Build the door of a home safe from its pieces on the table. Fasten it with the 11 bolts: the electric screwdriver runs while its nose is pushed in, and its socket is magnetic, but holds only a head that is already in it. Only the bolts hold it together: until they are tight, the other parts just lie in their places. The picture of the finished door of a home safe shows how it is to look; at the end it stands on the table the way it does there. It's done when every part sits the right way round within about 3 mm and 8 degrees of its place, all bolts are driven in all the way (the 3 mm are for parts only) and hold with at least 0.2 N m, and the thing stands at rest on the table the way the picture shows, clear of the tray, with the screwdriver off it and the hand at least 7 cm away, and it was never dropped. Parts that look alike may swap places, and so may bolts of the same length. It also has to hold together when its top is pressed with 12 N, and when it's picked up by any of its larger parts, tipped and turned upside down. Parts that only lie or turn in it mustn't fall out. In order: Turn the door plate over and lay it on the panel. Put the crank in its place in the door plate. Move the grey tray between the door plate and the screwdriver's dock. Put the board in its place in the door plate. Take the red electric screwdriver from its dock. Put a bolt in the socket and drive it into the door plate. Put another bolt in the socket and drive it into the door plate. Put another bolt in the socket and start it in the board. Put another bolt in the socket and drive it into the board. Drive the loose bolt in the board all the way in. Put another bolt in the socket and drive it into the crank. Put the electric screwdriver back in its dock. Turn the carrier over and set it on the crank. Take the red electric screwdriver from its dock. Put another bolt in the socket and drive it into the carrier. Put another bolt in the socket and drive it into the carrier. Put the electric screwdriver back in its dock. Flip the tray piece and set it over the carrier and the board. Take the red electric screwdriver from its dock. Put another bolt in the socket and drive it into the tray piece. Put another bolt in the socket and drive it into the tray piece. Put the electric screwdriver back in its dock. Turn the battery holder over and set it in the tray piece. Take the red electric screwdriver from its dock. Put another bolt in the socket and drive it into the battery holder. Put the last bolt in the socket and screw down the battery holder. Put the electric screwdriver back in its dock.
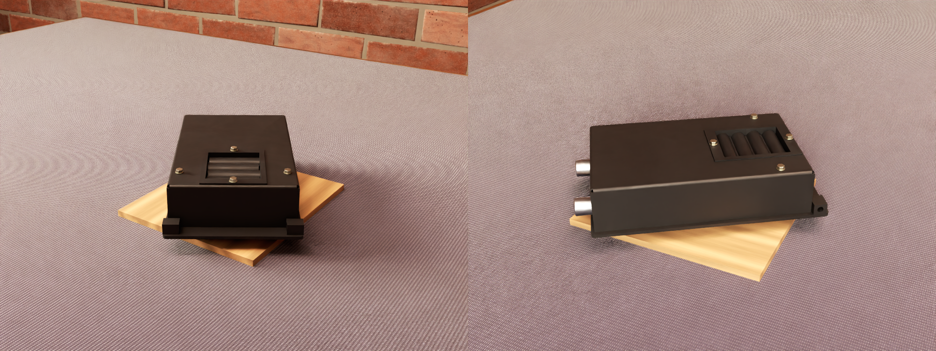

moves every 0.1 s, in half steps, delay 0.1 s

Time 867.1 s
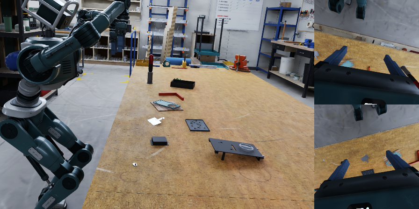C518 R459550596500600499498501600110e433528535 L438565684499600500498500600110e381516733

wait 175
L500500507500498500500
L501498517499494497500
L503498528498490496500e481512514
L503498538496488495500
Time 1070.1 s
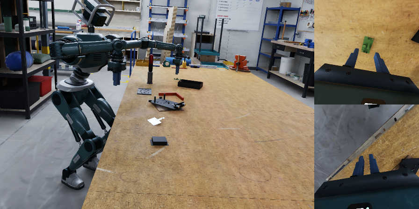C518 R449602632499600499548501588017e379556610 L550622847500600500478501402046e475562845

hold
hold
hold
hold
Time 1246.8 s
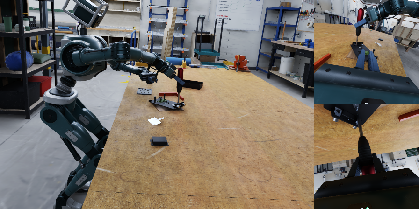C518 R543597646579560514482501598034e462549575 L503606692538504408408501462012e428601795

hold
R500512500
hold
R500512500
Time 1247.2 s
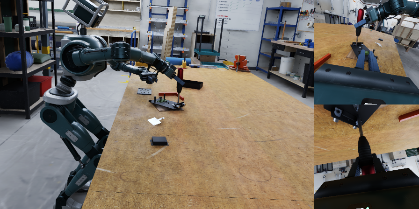C518 R543597646579560514482501598034e462549575 L503606692538504408408501462012e428601795

hold
R500512500
R500514500
hold
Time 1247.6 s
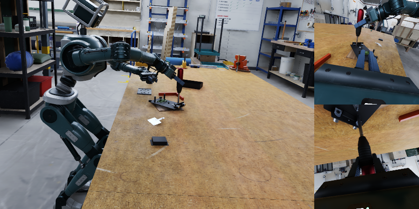C518 R543597646579560514482501598034e462549575 L503606692538504408408501462012e428601795

hold
hold
hold
hold
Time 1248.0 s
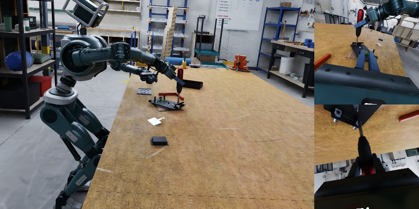C518 R543597646579560514482501598034e462549575 L503606692538504408408501462012e428601795

R500514500
hold
hold
hold
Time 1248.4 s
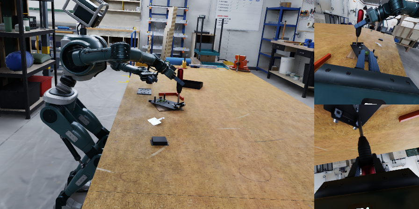C518 R543598646579560514482501598034e462549575 L503606692538504408408501462012e428601795

hold
hold
hold
R500514500
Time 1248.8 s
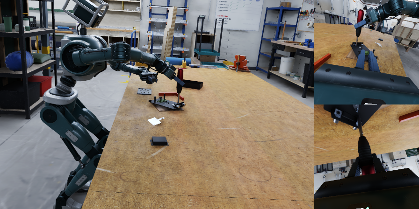C518 R543598646579560514482501598034e462549575 L503606692538504408408501462012e428601795

hold
hold
hold
hold
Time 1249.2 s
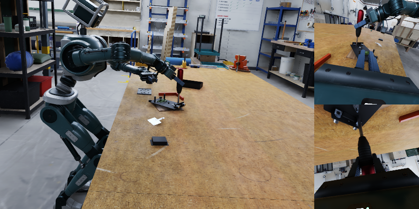C518 R543598646579560514482501598034e462549575 L503606692538504408408501462012e428601795

hold
hold
R498514499
hold
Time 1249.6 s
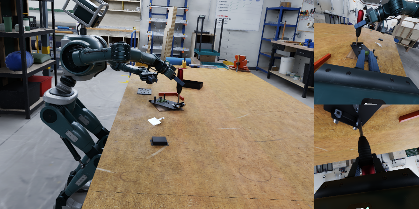C518 R543598646579559514482501598034e462549574 L503606692538504408408501462012e428601795

hold
hold
hold
hold
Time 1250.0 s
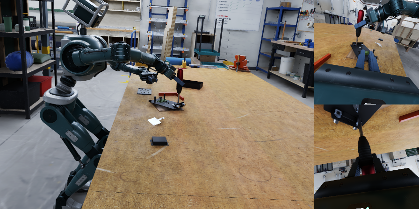C518 R543598646579559514482501598034e462550574 L503606692538504408408501462012e428601795

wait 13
R500514500
hold
hold
hold
hold
hold
hold
hold
hold
hold
hold
hold
hold
R500512500 L501502503
R500510500 L497502508502500504500
R500506500 L493504514506500513503
R501502498 L486510524511498527500
R501500498 L481516536517494540495
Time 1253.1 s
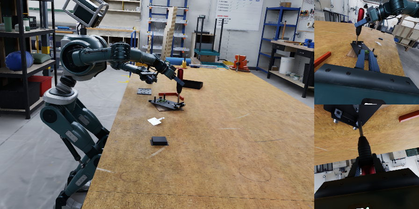C518 R543598646579560514482501598034e462549574 L502606694538508408408498462015e427598797

R501498498 L481520540522492550500
R503498499 L481522540522490553500
R503496499 L480522542524486554500
R500494500 L477524542527482557500
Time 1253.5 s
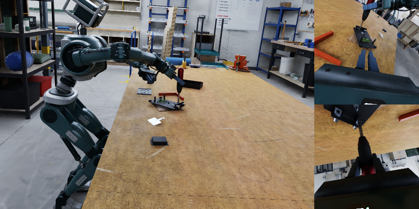C518 R543597646578560515482500598034e462549574 L498610702536533413415473454010e427579803

R500492500 L474524543529478558500
R500488500 L472526549532470560500
R500484500 L472528556538462562500
R498476499 L468526558539456560500
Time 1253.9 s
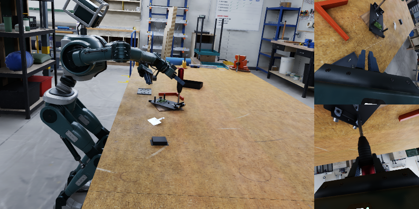C518 R543596646578560515482500598034e462548575 L491616713527569433446453430010e427567805

R497470501 L468524556540454555500
R492454504 L470522557543452550500
R486444510 L468522558547448545500
R470436523 L470524557547448538500
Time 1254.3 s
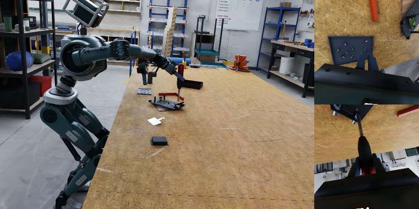C518 R542590647578560515482500598034e461545574 L486621724515591461487463408010e430564803

R453436538 L470526552544452532500
R440442551 L477528538533464522500
R431454560 L485528523522476514500e524494485
R427460562 L492524512512488508500
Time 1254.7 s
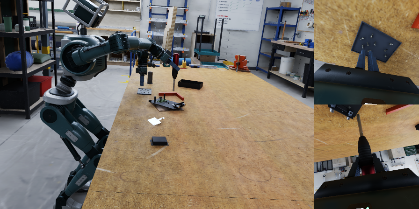C518 R533576654578560515482500598034e460538577 L480626735500600493526494404010e437561800

R427464559 L498518503
R434468552e498460539 L498512499
R442468548
R458474537
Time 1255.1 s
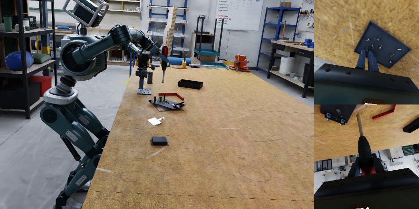C518 R516568668579560514482500598034e460528587 L479630737497600499531500405010e439562799

R473484526
R487492513
hold
hold
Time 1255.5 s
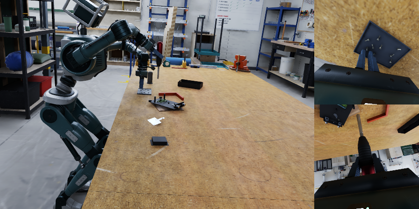C518 R511565673578560514482500598034e460525590 L479630737497600498531499405010e439562799

hold
hold
hold
hold
R498498499
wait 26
L500502500500498500500
L498506499500496500500
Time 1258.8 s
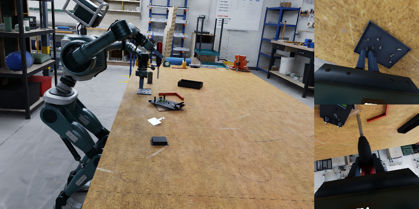C518 R511565673578560514482500598034e460525590 L479630736497600498531499405010e439562799

L497510501500494500500
L497510501
L499510502
L500512500
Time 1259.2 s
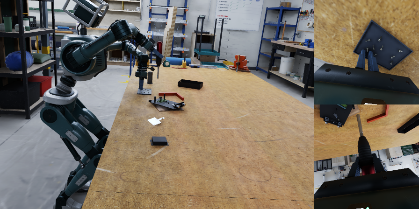C518 R511565673578560515482500598034e460525590 L479632737497600498534499406010e439562799

L498512499
L498510499
L500500500
hold
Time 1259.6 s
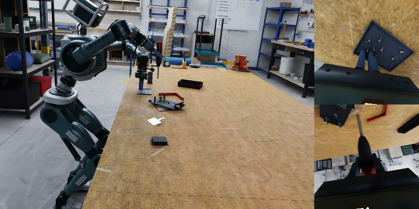C518 R511565673579560515482500598034e460525590 L479633737497600499534500406010e439563799

L500500500500500500500
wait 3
L498500499500500500490
hold
hold
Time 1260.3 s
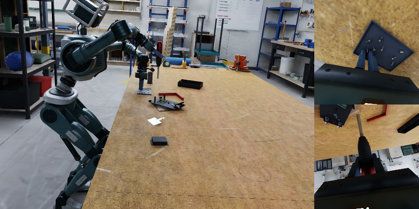C518 R511565673578560514482500598034e460525590 L479633737497600499534500406003e439563799

hold
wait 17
L500498500
L500490500
L501480496497504498500
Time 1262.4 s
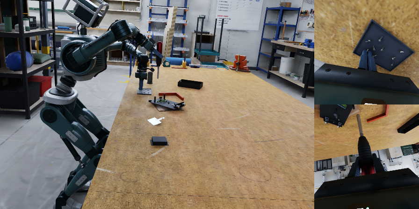C518 R511565673578560514482500598034e460525590 L479633737497600499534500406002e439563799

L506474487491514496500
L511472476481524492500
L520472463469540485500
L525474452461550476500
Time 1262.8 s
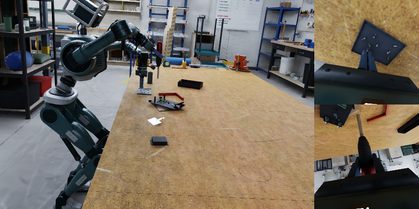C518 R511565673578560515482500598034e460525590 L480627733501599488520488403002e436562800

L529478445458554472500
L530480443457556467500
L532480442457556460500
L532478442457554452500
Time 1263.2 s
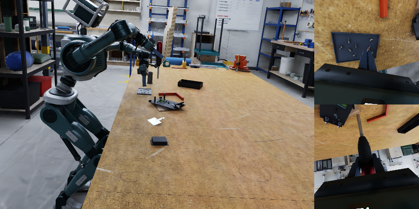C518 R511565673578560515482500598034e460525590 L487622721511589456474460412002e432566802

L530478443461550447500
R499498502 L529478445463544444500
R496500509 L528476444464540442500
R494500520 L528476444464536438500
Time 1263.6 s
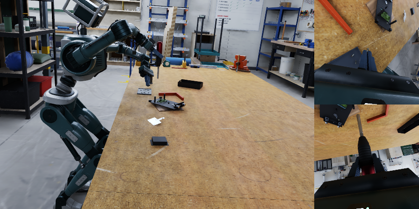C518 R511565673578560515482500598034e460525590 L492618710520569430434456438002e431570803

R491502535 L527476448467530435500
R489504546 L527476448470526437500
R488508550 L524478449477518448500
R492512545 L523482448482512459500e522550474
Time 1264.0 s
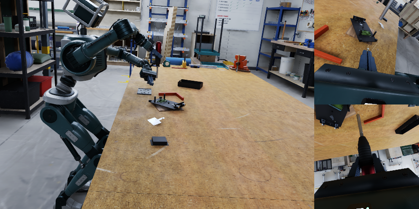C518 R509566680578560514482500598034e462524597 L499613698526538411408482465002e433582800

R493516532 L518484454489508473500
R496518517 L513488463494504487500
R497514505 L508494474
R497510501 L505496482
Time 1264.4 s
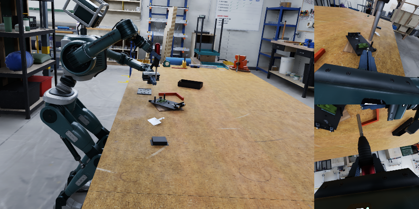C518 R508569687579560514482500598034e465525604 L503610689527524407404499472002e438589795

hold
hold
hold
hold
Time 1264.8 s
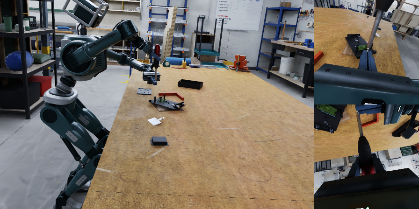C518 R508571687579560514482500598034e465525604 L503609686527524407404500472002e440589794

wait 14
R499500502
R497504501
R498506499
R498506499
R498506499
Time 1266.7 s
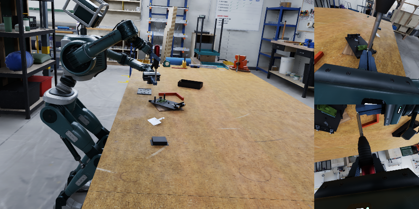C518 R508572687579560514482500598034e465526604 L503609686527524407404500472002e440589794

R499506502
R499506502 L500498500
hold
hold
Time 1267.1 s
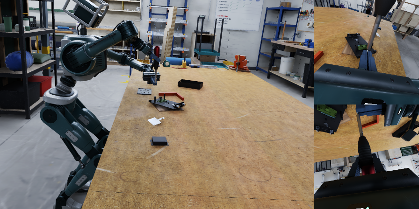C518 R508573687579560514482500598034e465526605 L503610686527524407404499472002e440589794

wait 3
R500504500
R501508498
R501510498
R501510498
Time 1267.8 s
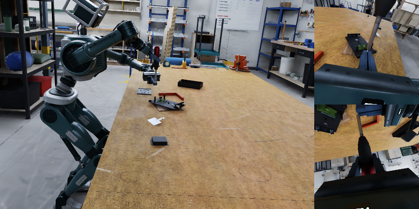C518 R508573687579560515482500598034e466526605 L503610686527525407404500472002e440589794

R500512500
R498512499
hold
hold
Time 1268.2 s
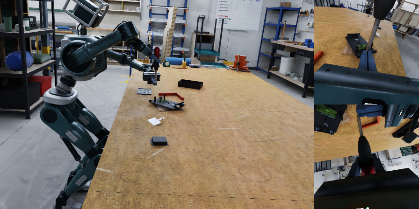C518 R508574687579560515482500598034e466527605 L503610686527525407404500473001e440589794

hold
R500504500
hold
hold
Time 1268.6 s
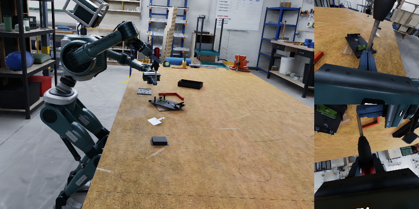C518 R508574687579560515482500598034e466527604 L503609686527524407404500473001e440589794

hold
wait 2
L500498500500500500514
L500498500500500500511
R500502500
